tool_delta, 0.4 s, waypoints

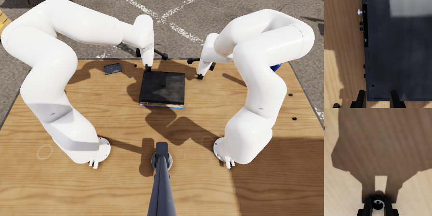R 254 760 626, 0 100 0, 43 0 91, 16. L -77 659 606, -1 100 0, -8 0 -100, 30. Head 0 63. Camera 788, 0 89 45, 100 0 0

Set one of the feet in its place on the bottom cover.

R500500500500500500484 L427433517500500500500 E499500
